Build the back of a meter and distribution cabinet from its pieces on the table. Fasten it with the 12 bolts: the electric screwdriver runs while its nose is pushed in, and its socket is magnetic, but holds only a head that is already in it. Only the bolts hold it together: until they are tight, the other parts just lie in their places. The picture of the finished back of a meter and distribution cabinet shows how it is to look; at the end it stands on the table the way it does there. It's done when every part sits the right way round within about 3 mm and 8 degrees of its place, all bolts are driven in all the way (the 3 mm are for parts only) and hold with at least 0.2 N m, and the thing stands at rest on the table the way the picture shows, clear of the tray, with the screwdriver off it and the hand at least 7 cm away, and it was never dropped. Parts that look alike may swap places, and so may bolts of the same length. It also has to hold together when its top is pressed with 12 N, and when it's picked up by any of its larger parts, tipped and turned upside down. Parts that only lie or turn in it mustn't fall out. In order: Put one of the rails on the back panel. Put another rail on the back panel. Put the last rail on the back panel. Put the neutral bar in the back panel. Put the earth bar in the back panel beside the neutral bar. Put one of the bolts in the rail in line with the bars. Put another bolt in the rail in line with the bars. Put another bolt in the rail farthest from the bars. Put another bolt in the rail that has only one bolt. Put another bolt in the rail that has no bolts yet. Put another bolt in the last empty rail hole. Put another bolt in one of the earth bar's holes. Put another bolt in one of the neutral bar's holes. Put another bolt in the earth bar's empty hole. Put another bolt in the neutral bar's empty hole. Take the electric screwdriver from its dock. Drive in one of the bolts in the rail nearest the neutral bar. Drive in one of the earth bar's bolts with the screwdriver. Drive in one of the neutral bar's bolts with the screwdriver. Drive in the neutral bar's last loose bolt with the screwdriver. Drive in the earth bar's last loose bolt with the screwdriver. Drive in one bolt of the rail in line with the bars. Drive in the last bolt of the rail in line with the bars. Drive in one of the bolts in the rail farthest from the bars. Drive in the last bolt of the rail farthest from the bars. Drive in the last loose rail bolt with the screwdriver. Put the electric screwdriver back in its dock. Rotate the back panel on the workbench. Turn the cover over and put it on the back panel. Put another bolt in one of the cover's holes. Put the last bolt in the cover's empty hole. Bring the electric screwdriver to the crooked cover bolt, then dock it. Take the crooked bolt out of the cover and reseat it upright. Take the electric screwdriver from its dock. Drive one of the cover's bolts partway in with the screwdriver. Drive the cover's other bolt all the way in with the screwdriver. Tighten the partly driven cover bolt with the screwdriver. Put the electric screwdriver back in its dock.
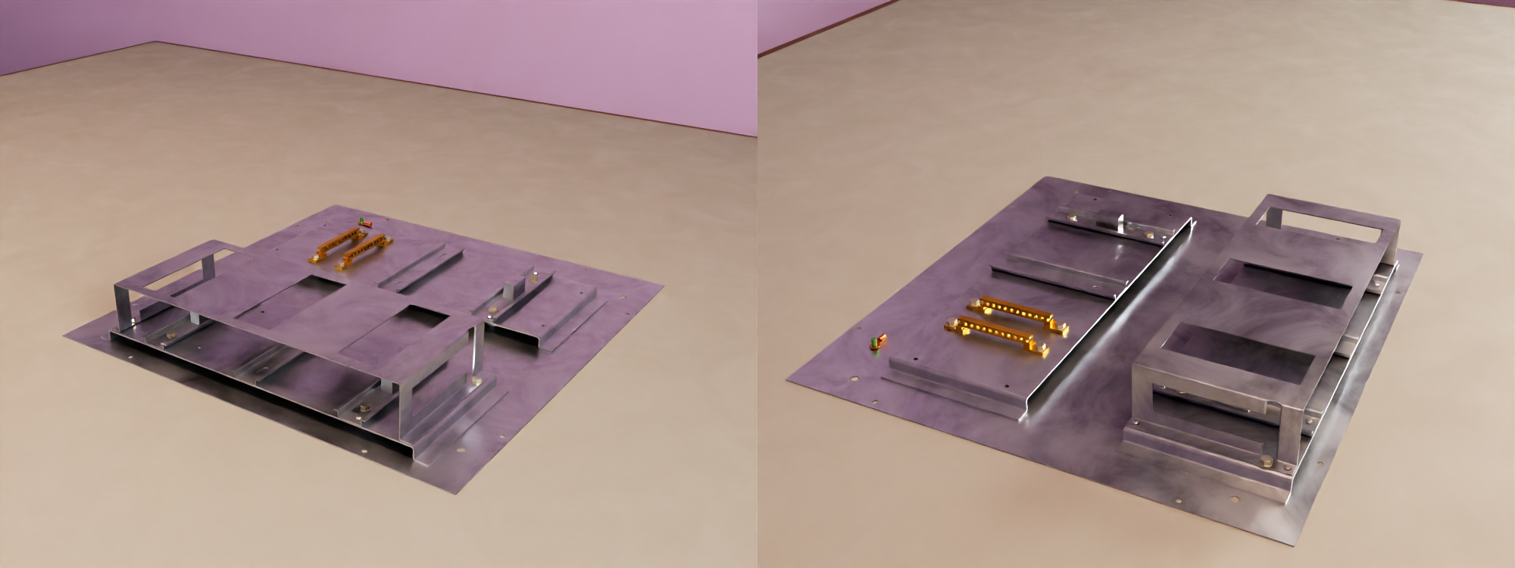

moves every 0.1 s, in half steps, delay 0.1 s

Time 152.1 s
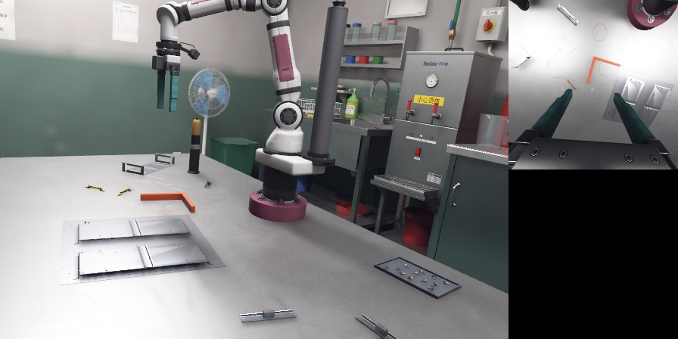C513 R436527527501600499554499416080

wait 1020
R504506506500496500500
R507512515500492500500
R516526529500486500500
R523540544500478500489
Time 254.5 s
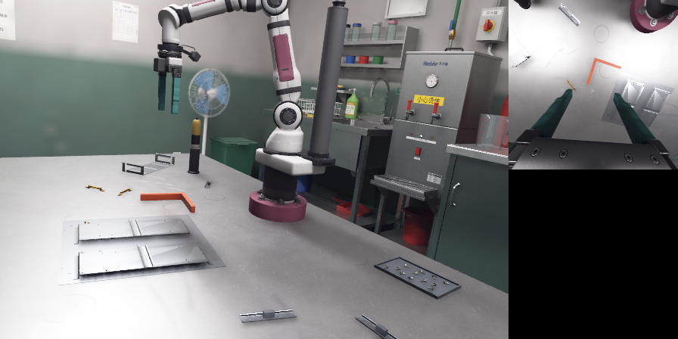C513 R437529529501600499558498419080

R530550558502472500500
R535554567502468500474
R537558569502466500500
R535560569502466500484
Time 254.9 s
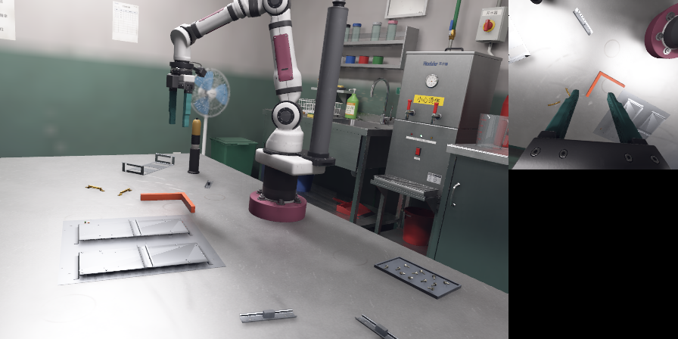C513 R444540542501600499574498433054

R535562567502466500500
R535562567504466500487
R535564567504466498500
R533566565502468498494
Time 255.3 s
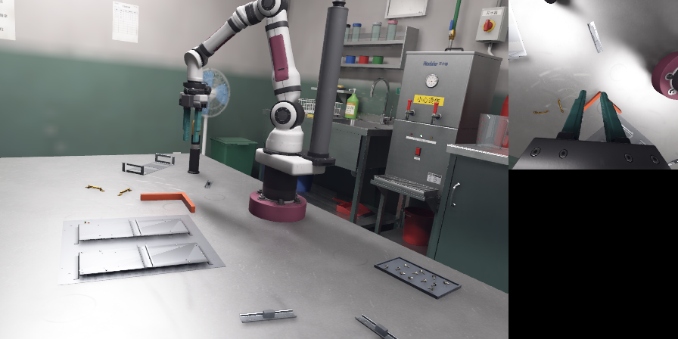C513 R452554556501600499589499454027

R531566562502468500500
R531566562504468500500
R533566565504468500500
R535566567504470500500
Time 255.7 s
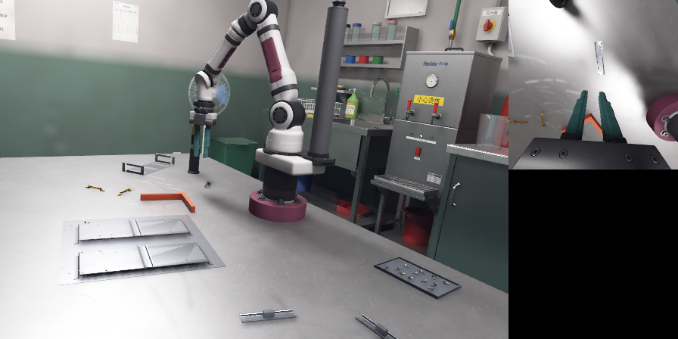C513 R460568570501600499597499477021

R530562558504474500500
R523556548504478500503
R514544531502486500500
R505530516502492500500
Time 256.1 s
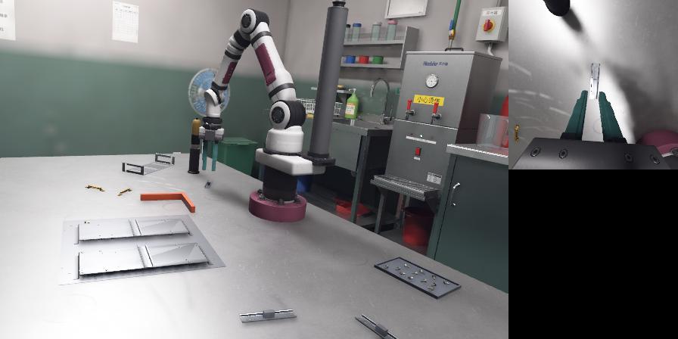C513 R466581581501600499600499495024

R500516506502496500496
R500508502
hold
R500502500
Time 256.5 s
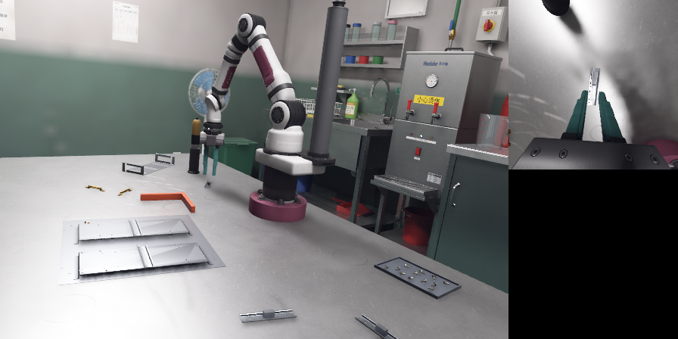C513 R466585582500600500600500497020

hold
hold
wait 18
R500504500
R500510500
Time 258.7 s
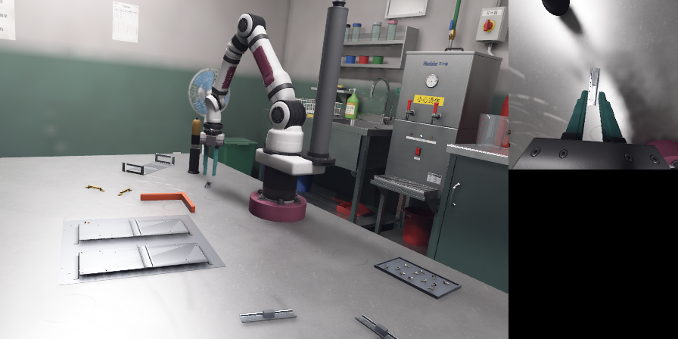C513 R466585582500600500600500497020

R500518500502502500500
R500522502
R500522502
R500522500
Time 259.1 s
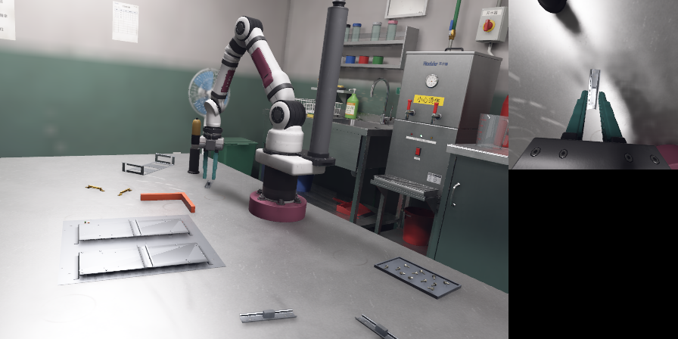C513 R466589582501600501600499496020

R500516500
R500510500
R500504500
R500502500
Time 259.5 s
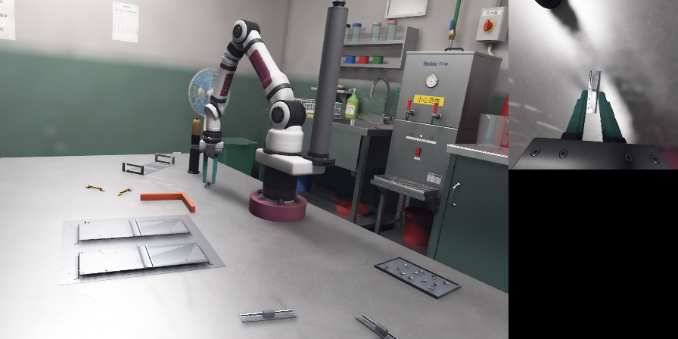C513 R466592582501600501600499496020

hold
R500500500500500500495
R500500500
hold
R500500500500500500495
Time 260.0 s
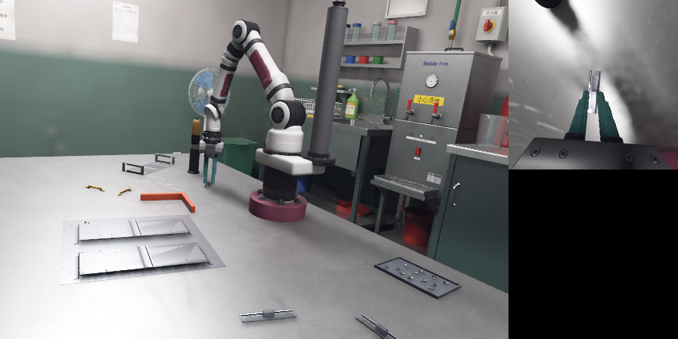C513 R466593582500600501600500496015

hold
R500500500500500500497
hold
hold
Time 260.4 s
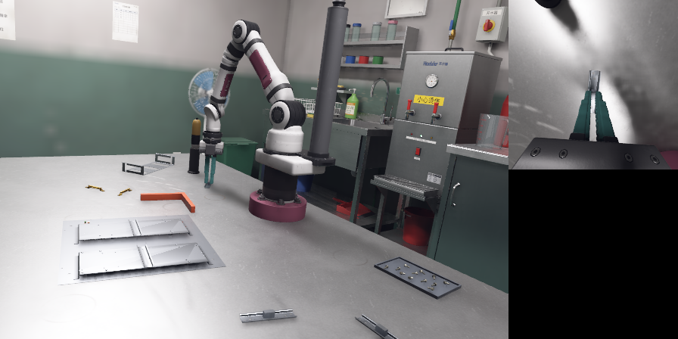C513 R466593582501600501600500496007

hold
R500500500500500500497
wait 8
R500498500
R500494500
R500486500
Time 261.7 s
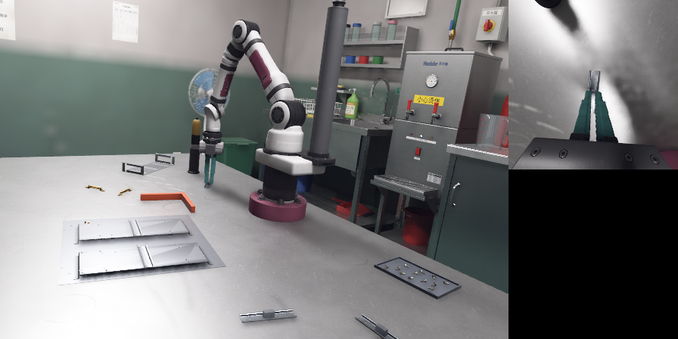C513 R466593582501600501600500496007

R500476498
R499470490
R498468476500496500500
R495470456500494498500
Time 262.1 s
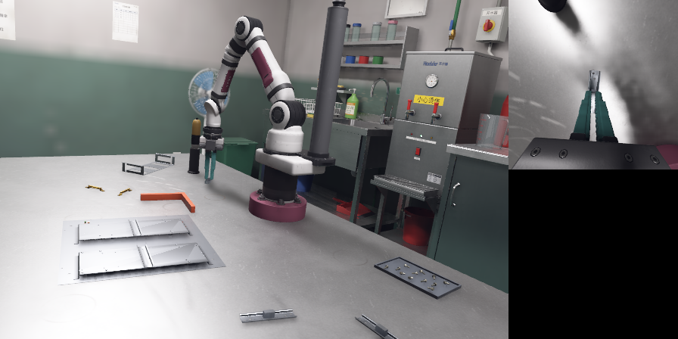C513 R466588581500600501600500497007

R491474433500492500500
R490478415498490500500
R487480403498490500500
R486482397498490500500
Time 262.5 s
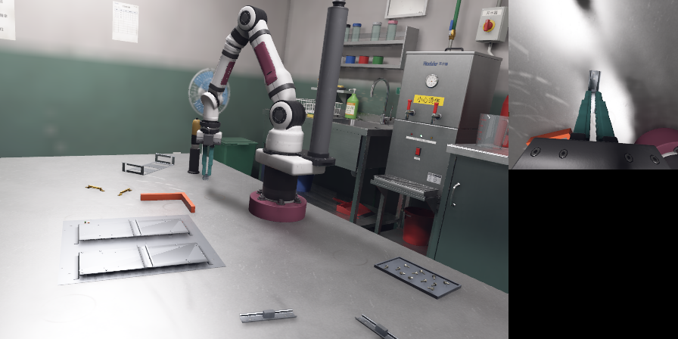C513 R465582570500600502600499502007

R485486399496490500500
R487490399496488500500
R489494399496488500500
R489498399496488502500
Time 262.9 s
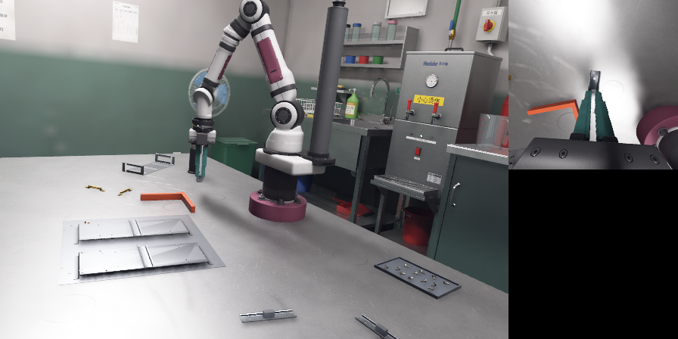C513 R462578546501600503599499511007

R490502397496490502500
R488502397496490500500
R486502397494488500500
R488506397494488500500
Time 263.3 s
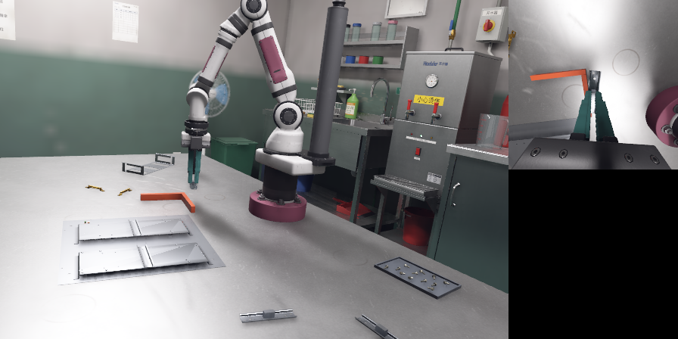C513 R460578525501600504598499519007

R490510395496490500500
R490510395496490500500
R488512395494488500500
R486514395494488500500
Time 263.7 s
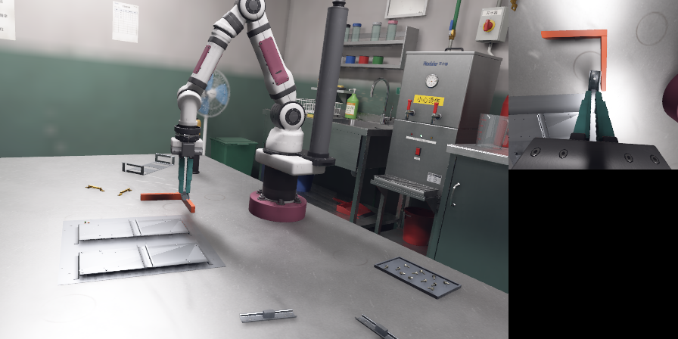C513 R457580503501600504596498527007

R486518393496490500500
R487520401496490502500
R492522417496490500500
R494520439496494500500
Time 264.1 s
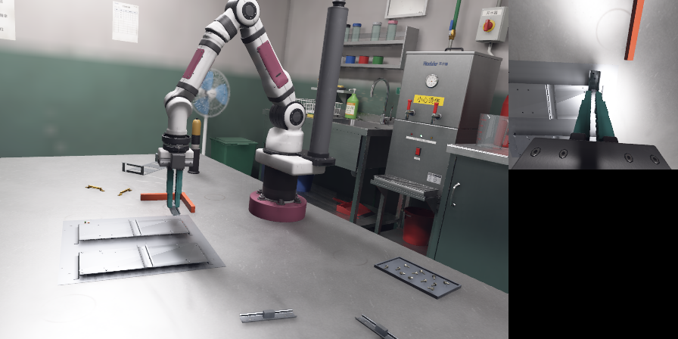C513 R455583481500600503594499535007

R497518466
R497514484496498500500
R499508492
hold
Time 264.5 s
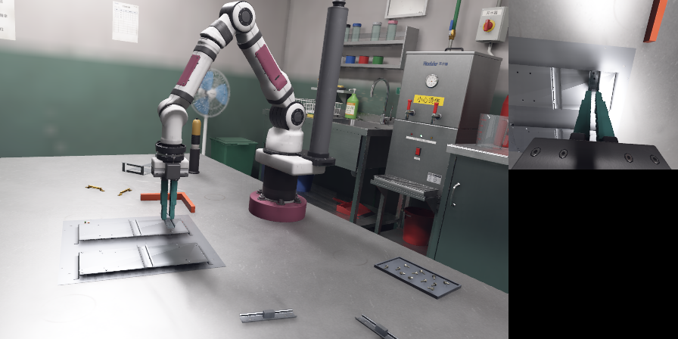C513 R454587472501600502592499539007

hold
hold
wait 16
R502502500
R502504500
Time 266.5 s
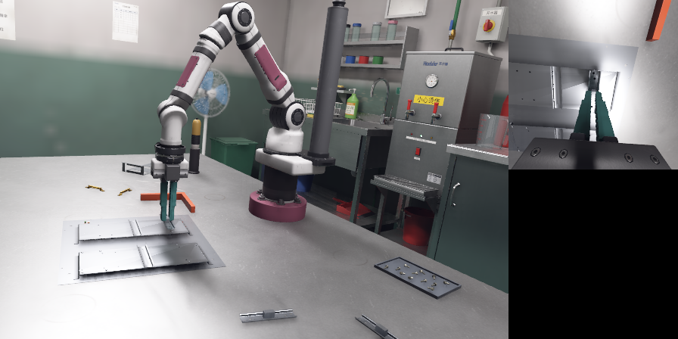C513 R454588472501600501592499539007

R502506500
R502506500500500498500
R502506500
R502506500
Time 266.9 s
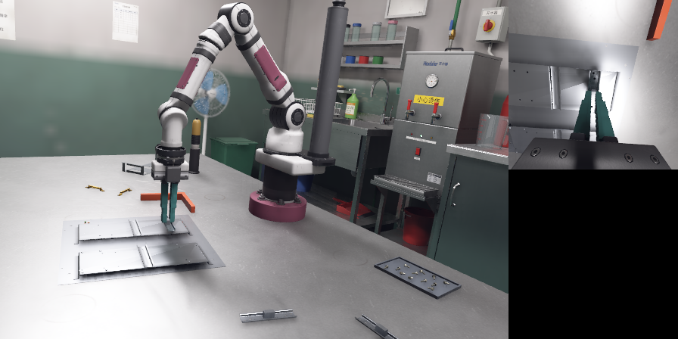C513 R454589472501600501592499539007

R502506500
R500506500
hold
hold
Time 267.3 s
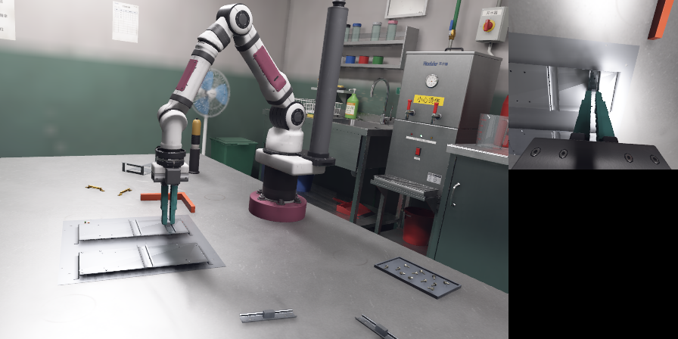C513 R454590472501600501592498539007

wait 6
R500502500500500500513
hold
hold
R500500500
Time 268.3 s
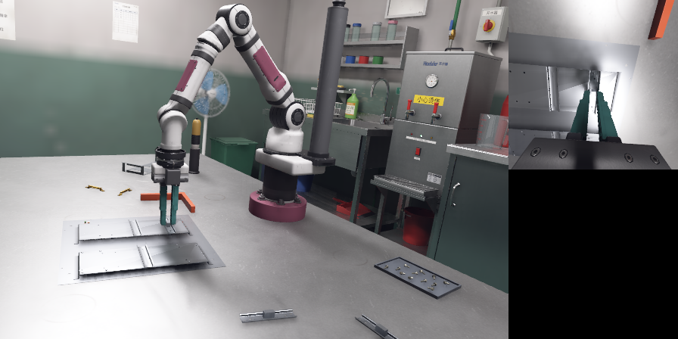C513 R454590472501600501592498539012

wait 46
R500496500
R500490500
R502482500
R502474500
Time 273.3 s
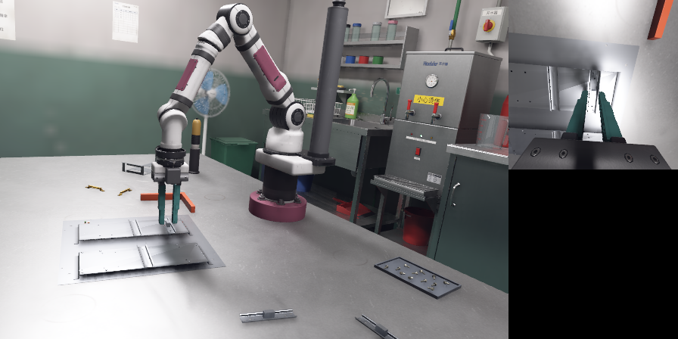C513 R454589472501600501592498539020

R507470490500496500500
R516470477502488500500
R527474458500478500500
R539482439500470498500
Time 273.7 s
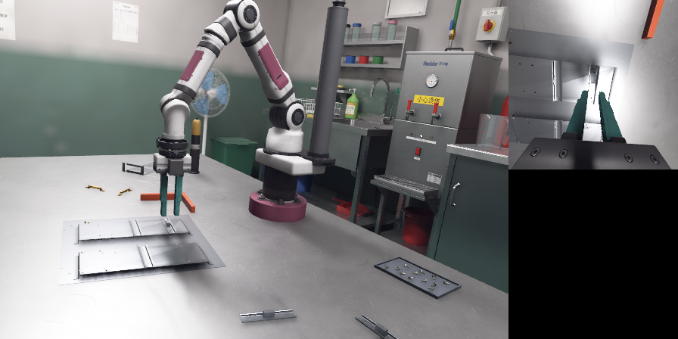C513 R456583469501600502590499543020

R550490425500464498500
R558498420498458500500
R562500418498456500500
R562498416498458498500
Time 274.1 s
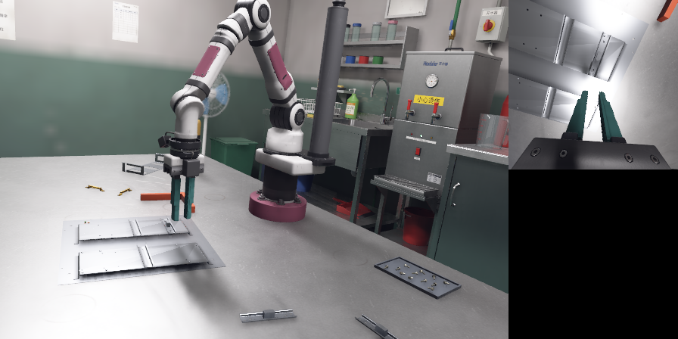C513 R467580455500600502576498565020

R563496414498458498500
R563496414498456498500
R561500414498456498500
R559502414496458498500
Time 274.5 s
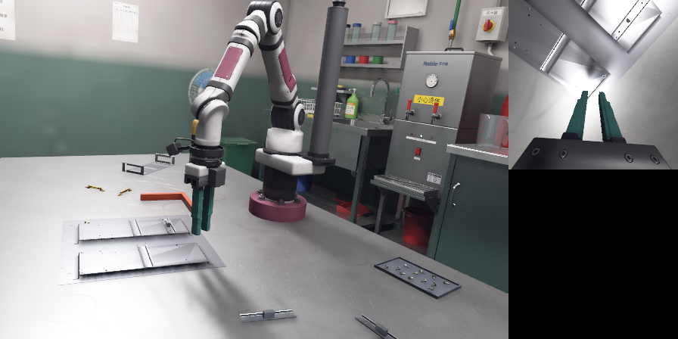C513 R479580439499600503555498583020

R559502414496458498500
R561502414496456498500
R561504414498456498500
R561506412498458500500
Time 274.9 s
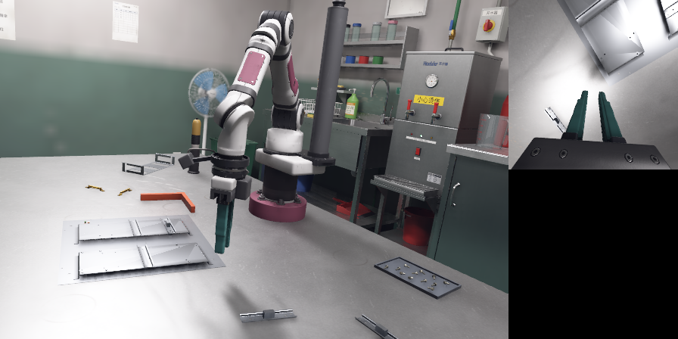C513 R494580419499600502521498598020

R561508412496458500500
R561512414496458498500
R554514422496462498500
R545514437496468500500
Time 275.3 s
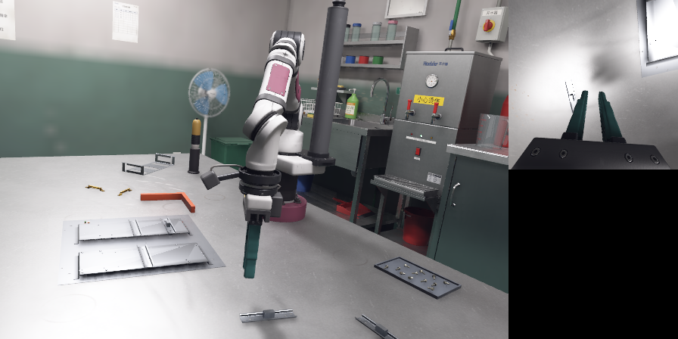C513 R507581401499600502490498599020

R531514456498478500500
R516514473498488498500
R505510486
R500506496
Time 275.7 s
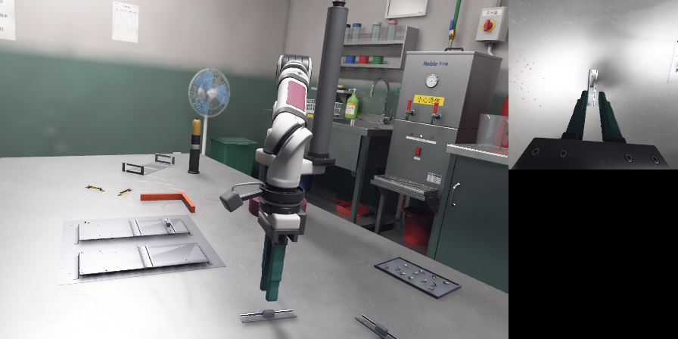C513 R514584392499600502473498596020

R500504498498500500500
hold
hold
hold
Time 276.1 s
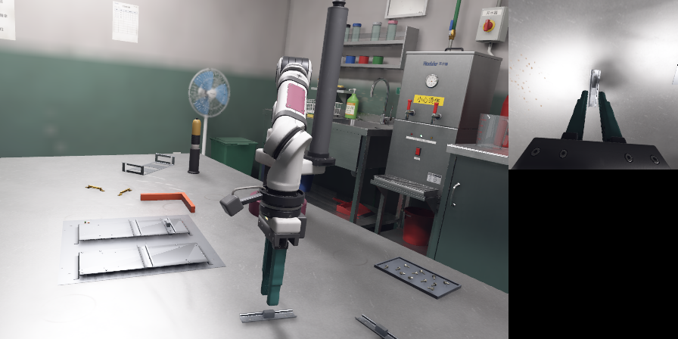C513 R514585391499600501472499596020

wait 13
R500506502
R500512502
R502518502500498500500
R504522502
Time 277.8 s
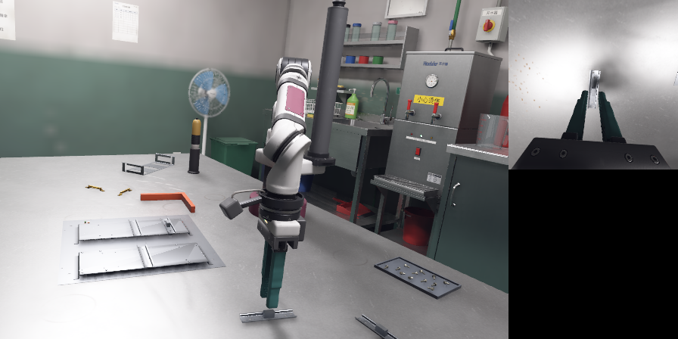C513 R514587392499600501472499596020

R504524502
R502522502
R500516500
R500508500
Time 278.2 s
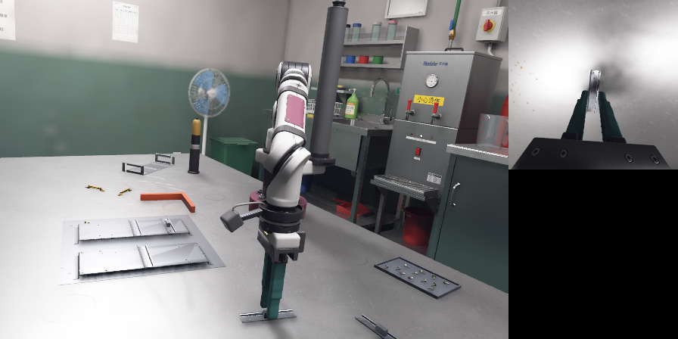C513 R514591392499600501471499596020

R500504500
hold
hold
R500500500500500500495
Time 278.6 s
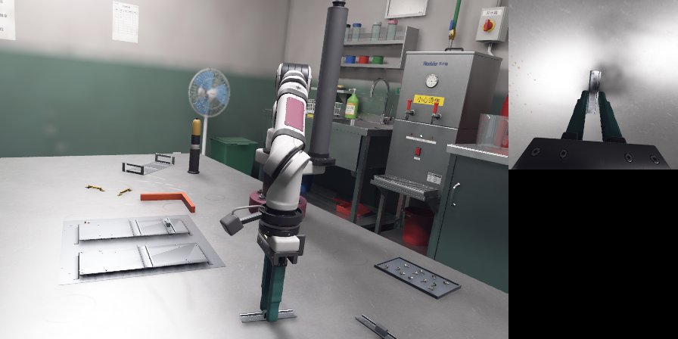C513 R514593392499600501471499596020

hold
R500500500500500500495
hold
R500500500500500500497
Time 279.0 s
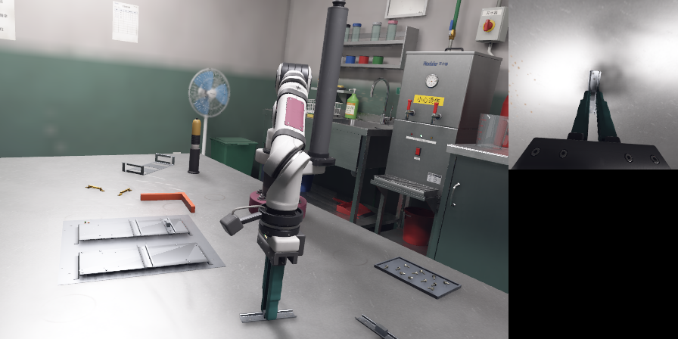C513 R514593392499600501471499596010

hold
R500500500500500500497
hold
hold
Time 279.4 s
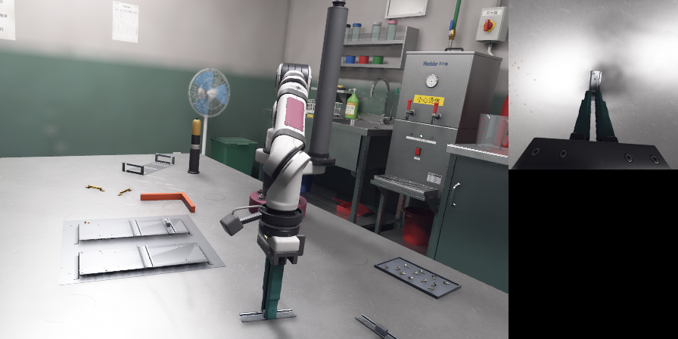C513 R514593392499600501471499596007

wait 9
R500496500
R500492498
R500484498
R500474500
R493468508500508500500
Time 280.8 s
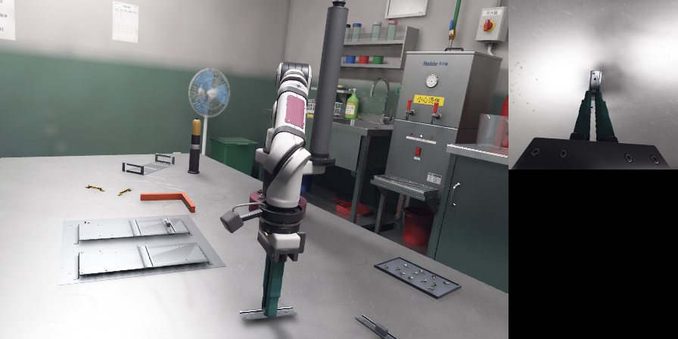C513 R514592392499600501472499596007

R481466519500518500500
R467466536500530500500
R456466549500542500500
R447472560502554500500
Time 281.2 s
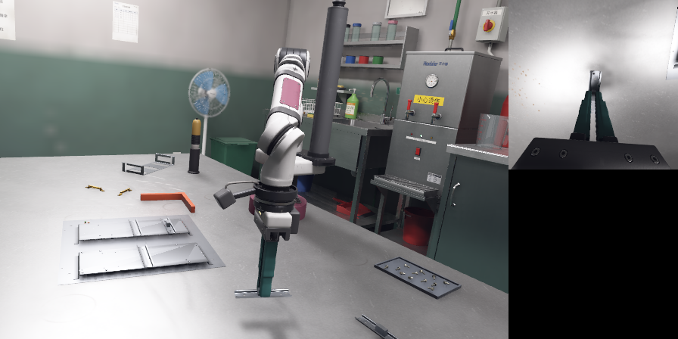C513 R510584396499600500484500599007

R441480570502560498500
R432488573502564500500
R428492573502568500500
R428500575502568500500
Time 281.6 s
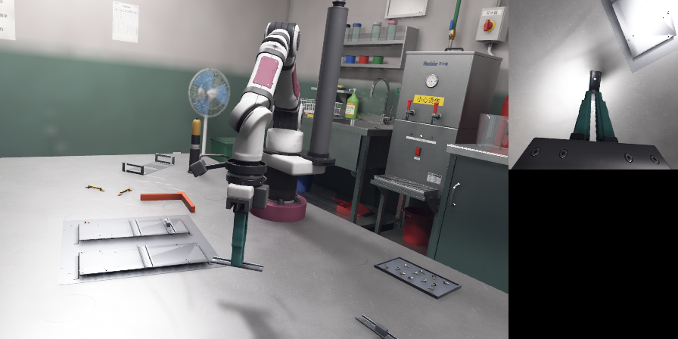C513 R498579409500600500527500596007

R428508577504568500500
R430514577504566500500
R434518575502564500500
R443524566502558500500
